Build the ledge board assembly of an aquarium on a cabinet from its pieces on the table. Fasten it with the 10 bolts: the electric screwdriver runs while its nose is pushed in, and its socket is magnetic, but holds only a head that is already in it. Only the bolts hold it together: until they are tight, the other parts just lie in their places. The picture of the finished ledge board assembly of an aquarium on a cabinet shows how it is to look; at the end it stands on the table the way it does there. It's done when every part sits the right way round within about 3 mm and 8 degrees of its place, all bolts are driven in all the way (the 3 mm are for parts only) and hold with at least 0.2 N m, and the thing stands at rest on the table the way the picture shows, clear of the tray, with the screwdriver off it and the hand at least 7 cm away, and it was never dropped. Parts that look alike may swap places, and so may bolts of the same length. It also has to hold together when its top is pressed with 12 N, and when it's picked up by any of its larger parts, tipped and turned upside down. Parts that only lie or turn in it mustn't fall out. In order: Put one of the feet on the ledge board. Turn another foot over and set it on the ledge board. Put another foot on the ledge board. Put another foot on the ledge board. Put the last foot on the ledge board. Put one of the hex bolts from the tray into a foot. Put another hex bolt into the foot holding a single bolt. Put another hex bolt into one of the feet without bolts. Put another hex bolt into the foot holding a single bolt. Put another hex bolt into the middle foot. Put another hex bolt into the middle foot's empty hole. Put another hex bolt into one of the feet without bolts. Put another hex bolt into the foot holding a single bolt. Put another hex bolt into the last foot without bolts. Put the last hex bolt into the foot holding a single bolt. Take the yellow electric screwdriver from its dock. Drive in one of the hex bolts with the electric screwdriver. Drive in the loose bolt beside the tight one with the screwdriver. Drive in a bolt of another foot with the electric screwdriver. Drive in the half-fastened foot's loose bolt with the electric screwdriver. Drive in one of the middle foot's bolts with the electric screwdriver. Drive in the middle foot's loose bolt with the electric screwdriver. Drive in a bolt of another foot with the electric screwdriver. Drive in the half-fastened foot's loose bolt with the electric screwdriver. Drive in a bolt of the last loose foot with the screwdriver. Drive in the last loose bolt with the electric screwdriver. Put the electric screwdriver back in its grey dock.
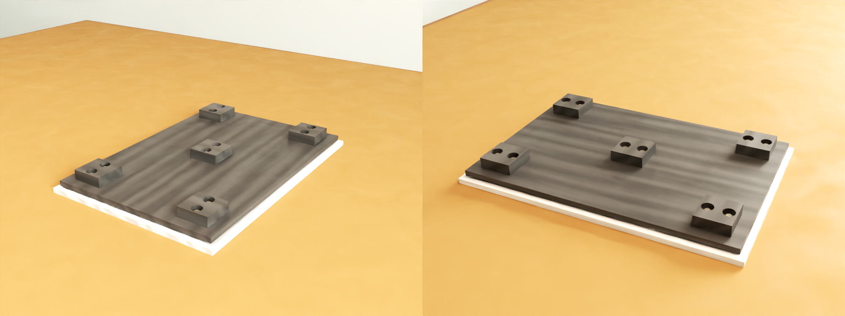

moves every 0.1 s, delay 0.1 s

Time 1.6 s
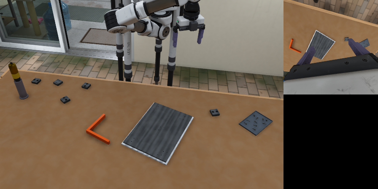C540 R552639507500600500596500529110e470617517

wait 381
R500499500
R500494500
R500485500e500485500
R500478500e499475500
R500473500e498470499
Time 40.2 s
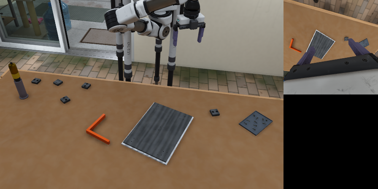C540 R552636507500600500596500529110e471615518

R500473500e498471498
R500475500e498473497
R500480500e498478497
R500488500e498485497
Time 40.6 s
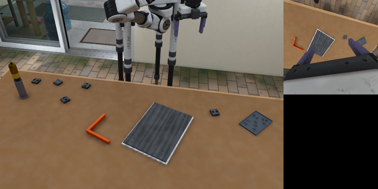C540 R552625507500600500596500529110e471604518

hold
hold
hold
hold
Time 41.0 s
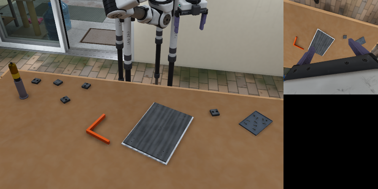C540 R552622507500600500596500529110e470600518

hold
hold
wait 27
B499498493
B498495480
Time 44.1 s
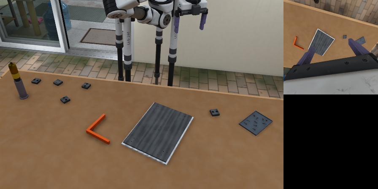C540 R552622507500600500596500529110e470600518

B496491465
B494487452
B492484441
B491482433
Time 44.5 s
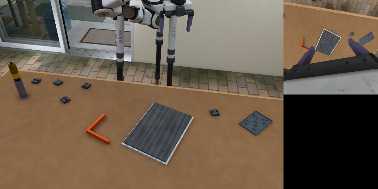C540 R532622503500600500598500518110e456600522

B490481429
B490481430
B491482434
B493484441
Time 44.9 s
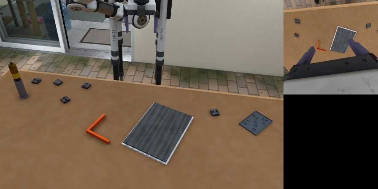C540 R495622502500600500600500497110e425600537

B494487451
B495491463
B497495478
hold
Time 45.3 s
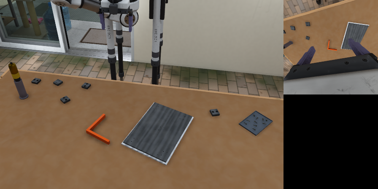C540 R471622506500600500599500484110e404600551

hold
hold
hold
hold
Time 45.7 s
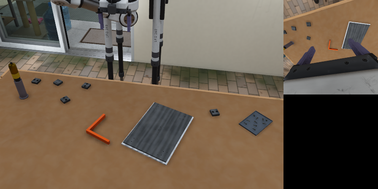C540 R471622506500600500599500484110e403600552

hold
R500500500
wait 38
R499496500
R497493500500502500500
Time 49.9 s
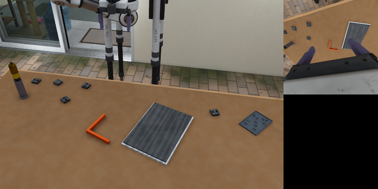C540 R471622506500600500599500484110e403600553

R488503500500511500500
R477517499500521500500
R467528498500528500500
R461534498500533500460e485511537
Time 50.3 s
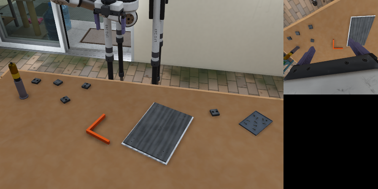C540 R462627506500600500591500458110e399602560

R459536498500535500460
R459537498500535500460
R460538498500535500500
R460538499500535500460
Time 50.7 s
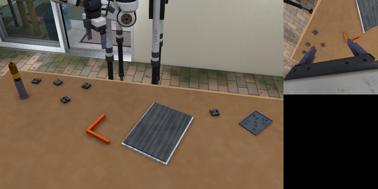C540 R447641505500600501563500422096e395606572

R461538499500534501463
R462539498500533501500e497508524
R463540498499533500500
R463541499499532500500
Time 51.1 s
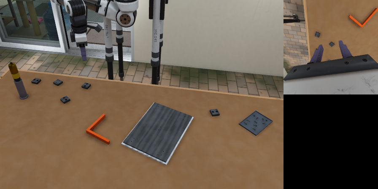C540 R431658504500600501517501402052e392611583

R464541499500531501500
R464542499500530501500
R466543498500529500500
R468545499500528500500
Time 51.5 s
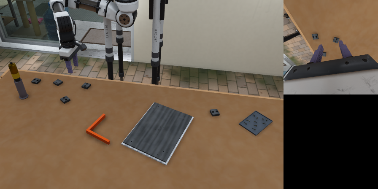C540 R415676503500600501472501404052e391616589

R471547499499525501500
R473548498499523501500
R477548498500519500500
R482548498500515500500
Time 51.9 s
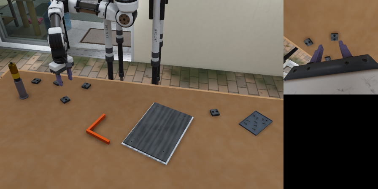C540 R403696502501600500439501421052e389625591

R488542498500510501500
R494535499499506501500
R498525500499503500500
R499517501
